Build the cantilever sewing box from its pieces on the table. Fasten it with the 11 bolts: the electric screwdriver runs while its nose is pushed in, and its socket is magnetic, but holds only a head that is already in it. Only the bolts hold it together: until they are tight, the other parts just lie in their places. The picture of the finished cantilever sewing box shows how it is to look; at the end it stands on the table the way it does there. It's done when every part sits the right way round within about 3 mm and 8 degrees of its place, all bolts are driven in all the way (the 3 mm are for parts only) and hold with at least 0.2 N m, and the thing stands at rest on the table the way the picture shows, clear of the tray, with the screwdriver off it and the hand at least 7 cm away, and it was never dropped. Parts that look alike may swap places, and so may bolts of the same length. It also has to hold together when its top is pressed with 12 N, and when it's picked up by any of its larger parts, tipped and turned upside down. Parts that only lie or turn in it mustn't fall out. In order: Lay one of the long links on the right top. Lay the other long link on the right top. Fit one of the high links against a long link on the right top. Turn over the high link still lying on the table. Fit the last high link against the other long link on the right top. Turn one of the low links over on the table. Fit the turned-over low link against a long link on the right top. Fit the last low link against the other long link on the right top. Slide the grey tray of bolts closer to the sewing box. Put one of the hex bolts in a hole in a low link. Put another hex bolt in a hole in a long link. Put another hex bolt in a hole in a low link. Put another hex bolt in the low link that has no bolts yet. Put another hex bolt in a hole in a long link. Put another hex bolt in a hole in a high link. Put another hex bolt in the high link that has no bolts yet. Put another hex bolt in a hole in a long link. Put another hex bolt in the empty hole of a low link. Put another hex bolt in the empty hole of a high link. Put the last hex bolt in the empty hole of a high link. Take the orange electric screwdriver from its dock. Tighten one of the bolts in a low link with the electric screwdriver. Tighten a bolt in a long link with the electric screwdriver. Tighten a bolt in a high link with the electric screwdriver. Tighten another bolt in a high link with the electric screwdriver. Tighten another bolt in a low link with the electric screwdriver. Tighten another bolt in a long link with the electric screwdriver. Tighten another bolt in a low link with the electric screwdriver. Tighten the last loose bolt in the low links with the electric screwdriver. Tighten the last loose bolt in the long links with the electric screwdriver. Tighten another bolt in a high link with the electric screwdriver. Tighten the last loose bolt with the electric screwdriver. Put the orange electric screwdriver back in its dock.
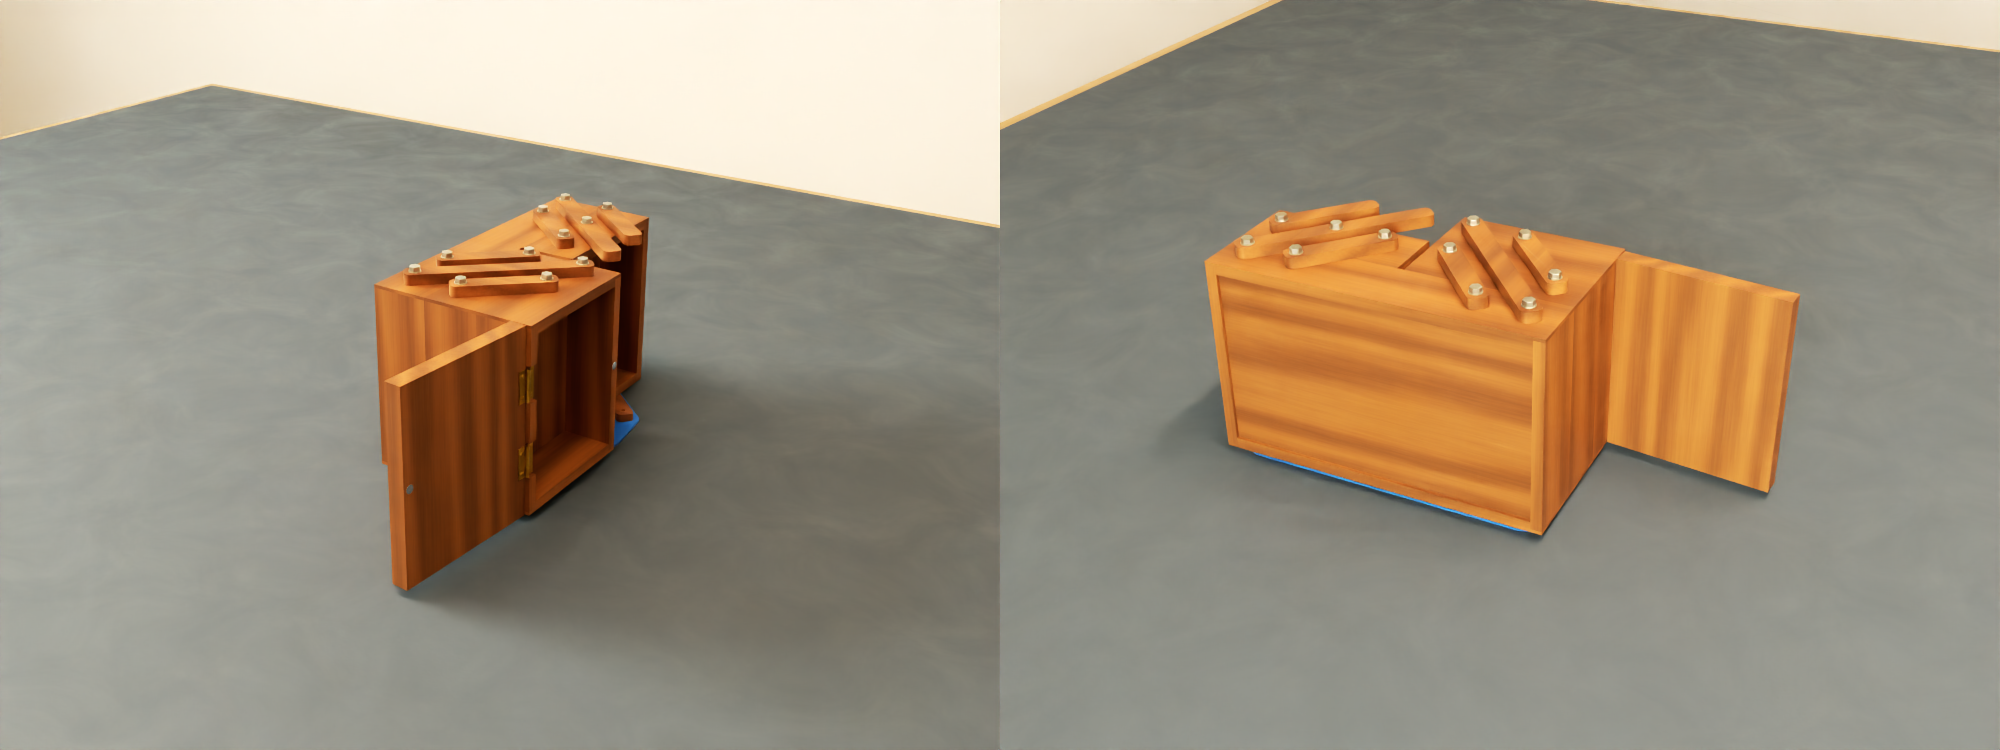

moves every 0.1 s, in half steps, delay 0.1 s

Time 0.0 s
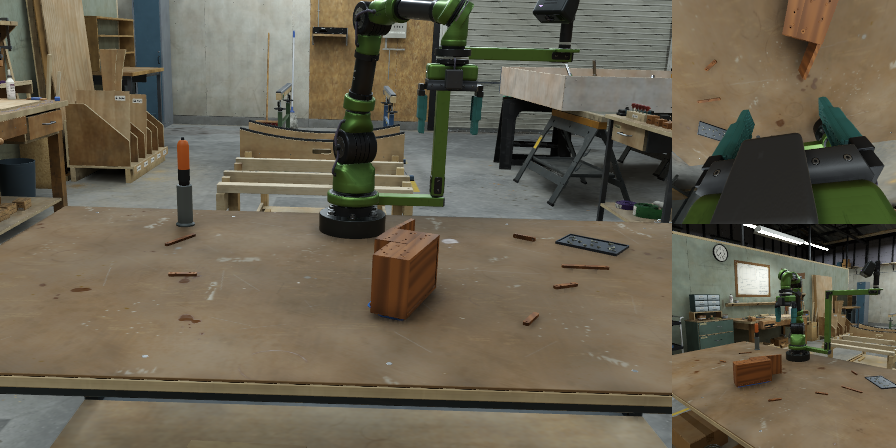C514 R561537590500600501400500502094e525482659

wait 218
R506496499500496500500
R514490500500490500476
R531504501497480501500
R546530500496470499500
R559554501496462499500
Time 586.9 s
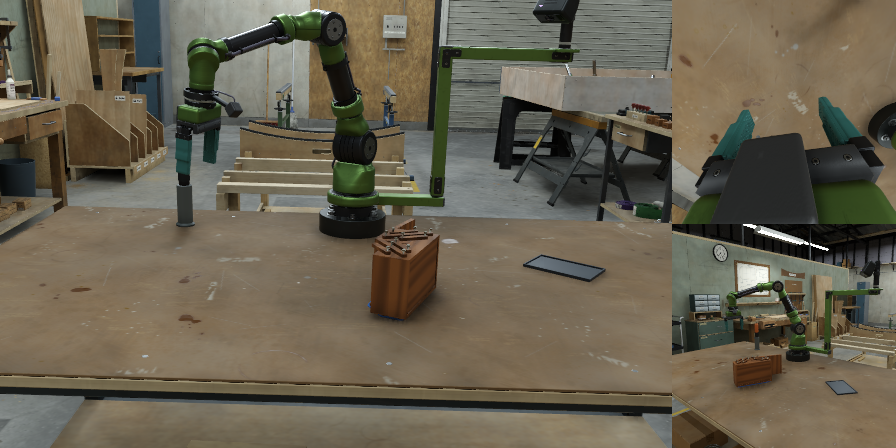C514 R429560608485598512537495593094e499486649

R452490600507508522500
R459490603507508522500
R463490605508508520500
R470488605507508519500
R476488607505508518500
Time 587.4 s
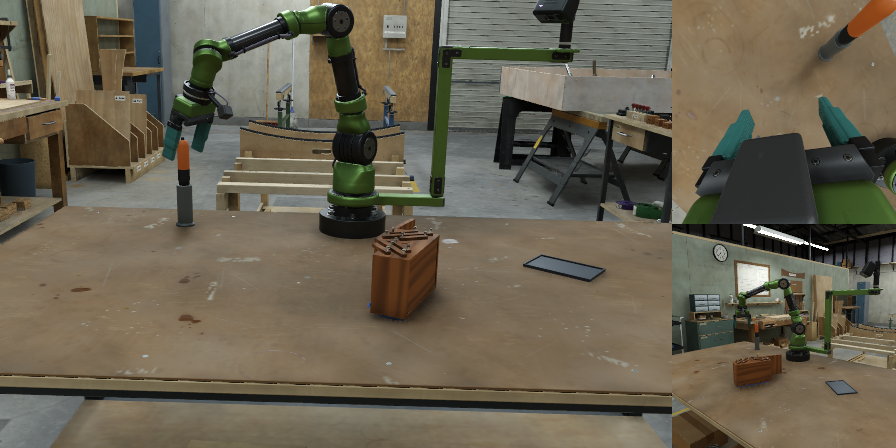C514 R418557633469593519543497590094e503483658

R482488609506508516500
R487488605505508513500
R494490595504506512500
R497494583503504509500
R499504559503504507500
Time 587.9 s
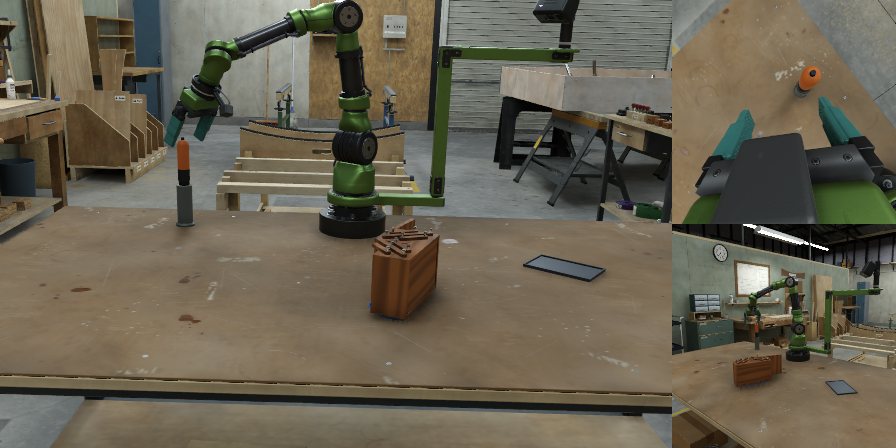C514 R414555661457587525550500587094e509480669

R500514536
R500514517
R500506507
hold
hold
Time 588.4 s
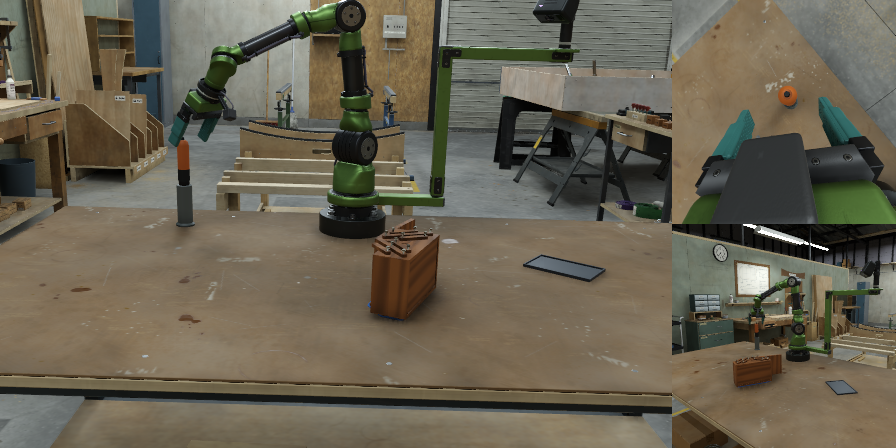C514 R414557670455585526551500586094e511480671

hold
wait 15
R498506503500500500460
R492518512500500500460
R488530518500500500460
R484536520500500500460
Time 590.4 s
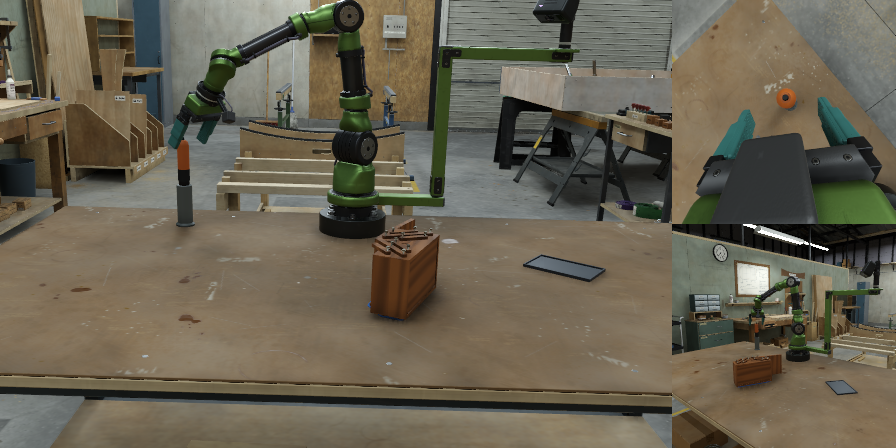C514 R412560672455585527551500586077e509480670

R482538519
R483538515
R484534513
R486528510
R491520506
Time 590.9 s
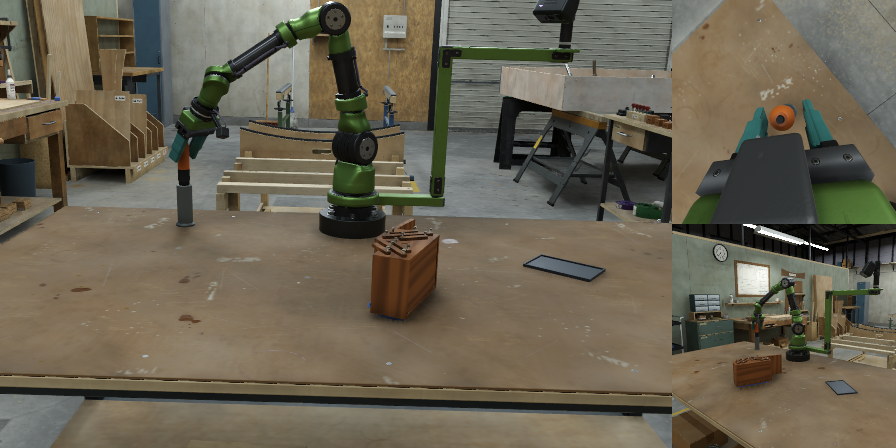C514 R408569676455586527551500586052e502482665

hold
R498502499
hold
R500500500502500501460
R500500500502500501460
R500500500500500500460
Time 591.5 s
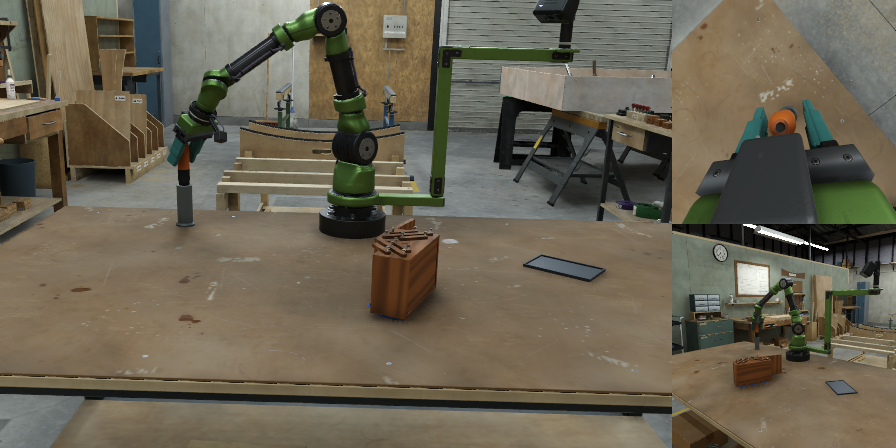C514 R407571677455585527551500586052e500482663

hold
R500500500500500500460
R500500500500500500465
hold
hold
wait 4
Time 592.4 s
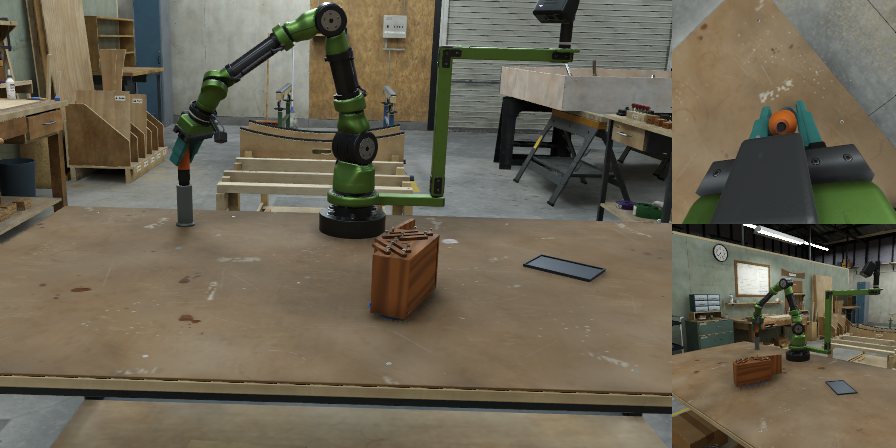C514 R407570677455585527551500586035e500482663

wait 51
R500498500
R500486500
R500470500
R500452500
R500438500
R500428500
R498422499
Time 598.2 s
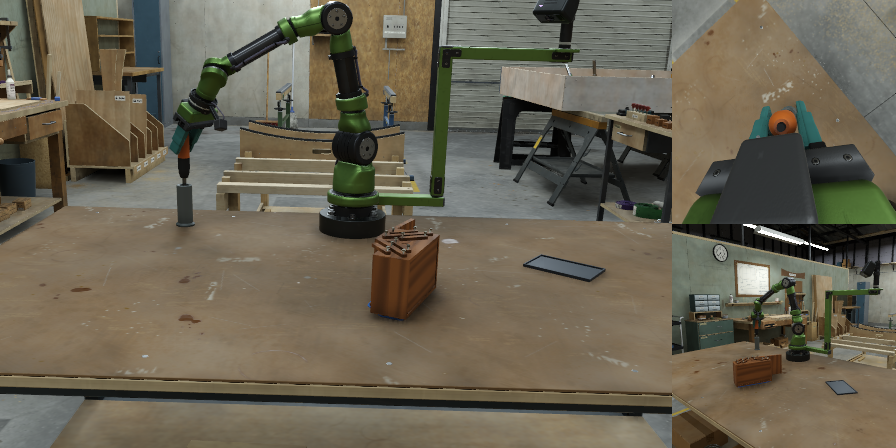C514 R408559677455585527551500586035e506481668

R497418501
R498418499
R501436488499494502500
R506456473499488502500
R512466450500478500500
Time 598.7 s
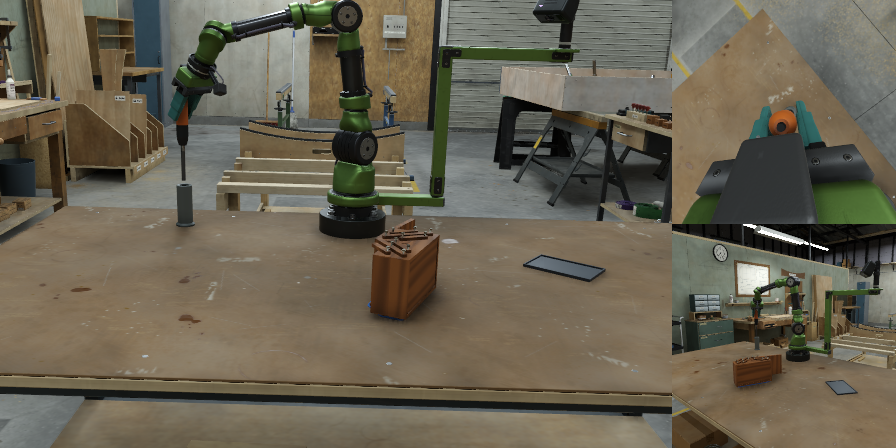C514 R408541676455585526550500587035e510480671

R517466429500468500500
R521466412500458500500
R524464403500452500500
R531466398500450500500
R536470396500450500500
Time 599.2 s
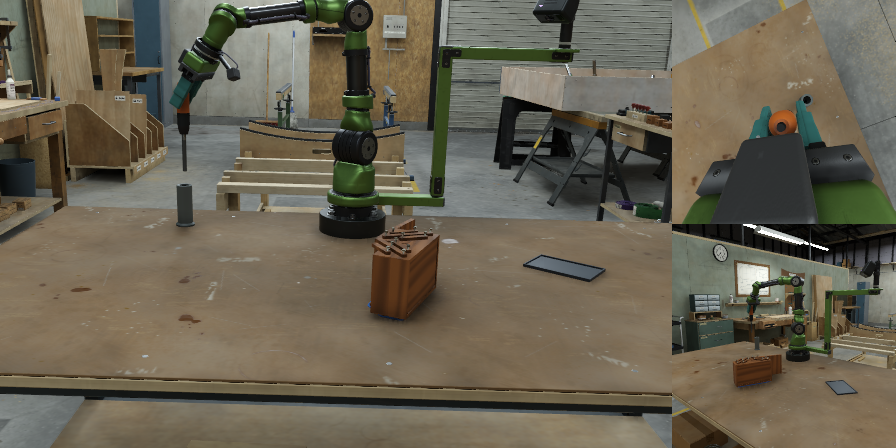C514 R413532654448585508515500599035e516480677

R542474398500448500500
R548478400500446500500
R556486403500444500500
R562492404500444500500
R568494406498444499500
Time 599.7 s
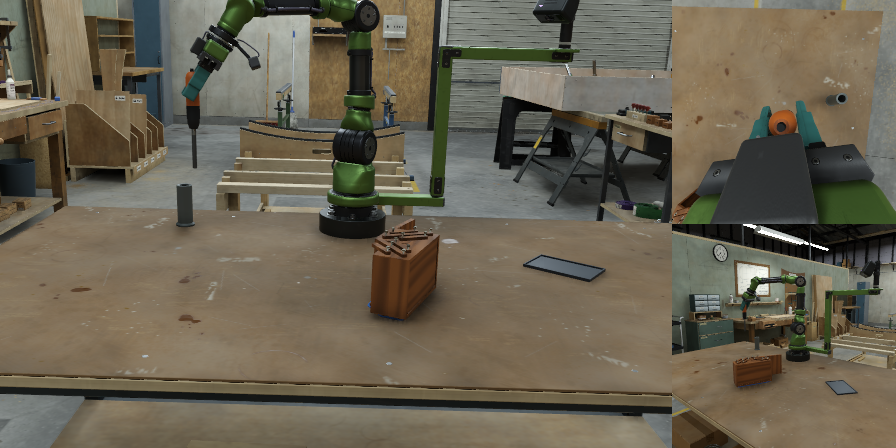C514 R426526627451585483466500594035e519480681

R570494410498444499500
R575496413500444500500
R579498416500444500500
R580498421500442500500
R582498425500442500500
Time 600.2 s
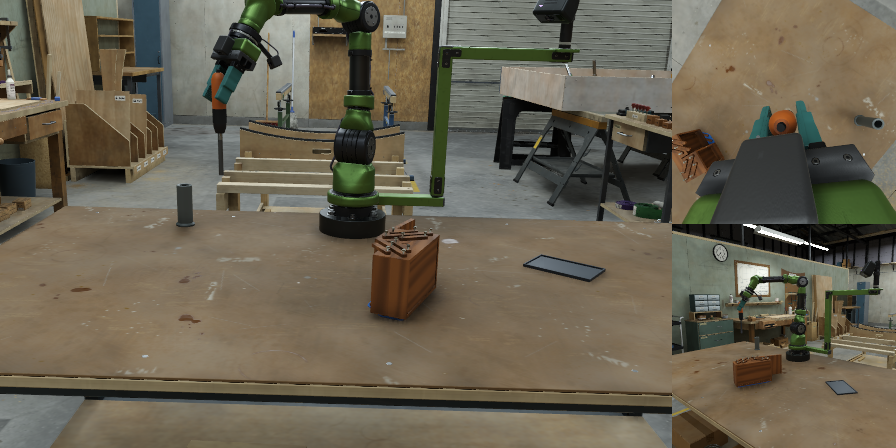C514 R446525604467585460424500564035e518481683

R585498427500444500500
R590498428498444499500
R590498431498444499500
R591498433500444500500
R591500433500446500500
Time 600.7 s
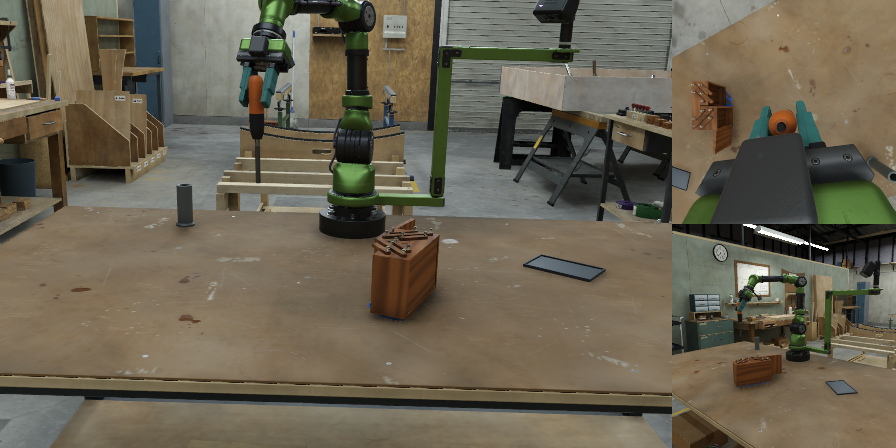C514 R467525586489585449402501522035e516480681

R591502433500448500500
R591504436500448500500
R591506436500450500500
R594508440500452500500
R595508446498452499500
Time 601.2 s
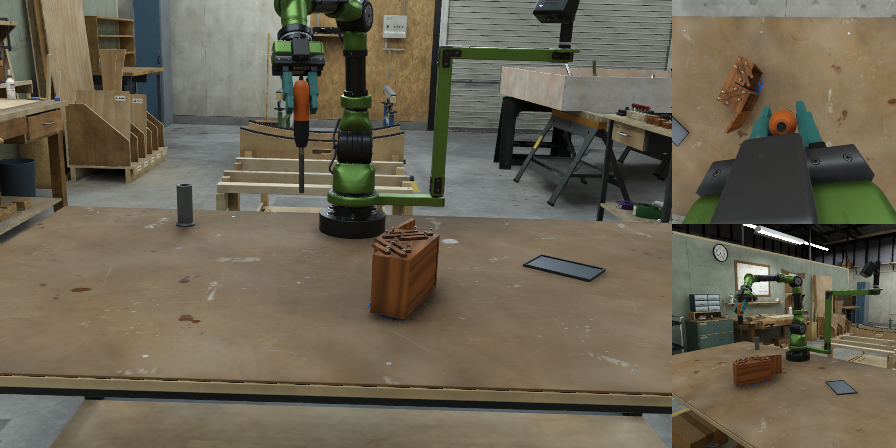C514 R494527567516586451405501469035e515480666

R598510451498454499500
R599514453500456500500
R600518459500456500500
R600518463500456500500
R597520467500458500500
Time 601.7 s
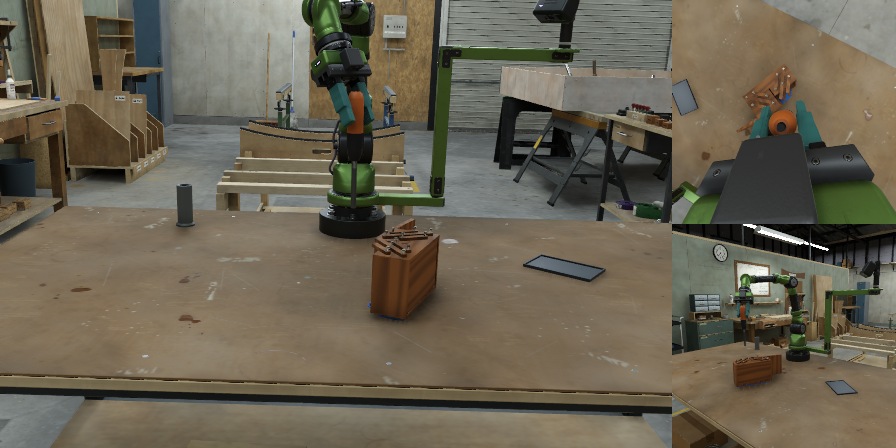C514 R518530556534585461423501436035e516482654

R596522468498462499500
R583524474498468499500
R567526480500472500500
R541528486500482500500
R519530493500492500500
